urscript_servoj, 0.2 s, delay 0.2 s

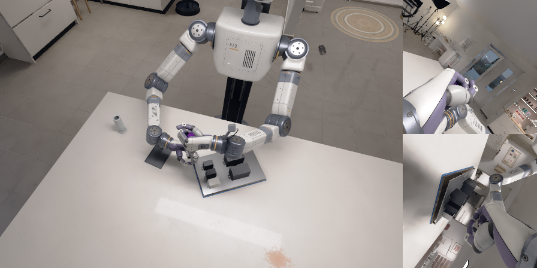R joints 39 33 -42 77 124 -59 -168, 623 -75 875, 70 69 -19, -71 70 -5, 0, tips 18 41 106, 19 53 107, 7 45 63, -11 43 56, -22 42 51. L joints 50 5 -35 75 106 -49 22, 586 -139 1091, -48 -87 0, -87 48 -13, 0, tips 36 -65 102, 20 -37 70, 5 -35 70, -9 -30 67, -21 -28 67. Torso joints 655. Base. Camera 1045 81 1784, -54 -16 -83, -30 95 2
servoj([0.6812, 0.5805, -0.7366, 1.3354, 2.1718, -1.0231, -2.9247]) # right
rq_move(255) # right
set_thumb([0.018, 0.041, 0.106]) # right
set_index([0.019, 0.053, 0.107]) # right
set_middle([0.007, 0.045, 0.063]) # right
set_ring([-0.011, 0.043, 0.056]) # right
set_little([-0.022, 0.042, 0.051]) # right
servoj([0.8651, 0.0872, -0.6032, 1.3110, 1.8530, -0.8578, 0.3823]) # left
rq_move(255) # left
set_thumb([0.036, -0.065, 0.102]) # left
set_index([0.020, -0.037, 0.070]) # left
set_middle([0.005, -0.035, 0.070]) # left
set_ring([-0.009, -0.030, 0.067]) # left
set_little([-0.021, -0.028, 0.067]) # left
set_torso([0.655])
set_base([0.000, 0.000, 0.0000])

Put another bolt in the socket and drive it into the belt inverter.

servoj([0.6125, 0.6232, -0.7364, 1.4767, 2.1099, -0.8174, -2.8306]) # right
set_thumb([0.019, 0.045, 0.104]) # right
set_index([0.020, 0.047, 0.102]) # right
set_ring([-0.010, 0.043, 0.056]) # right
set_little([-0.021, 0.042, 0.052]) # right
servoj([0.8687, 0.0903, -0.6064, 1.3146, 1.8486, -0.8572, 0.3876]) # left
set_thumb([0.034, -0.069, 0.099]) # left
set_index([0.022, -0.044, 0.057]) # left
set_middle([0.006, -0.043, 0.057]) # left
set_ring([-0.010, -0.042, 0.050]) # left
set_little([-0.023, -0.041, 0.047]) # left
set_base([0.000, 0.000, 0.0001])
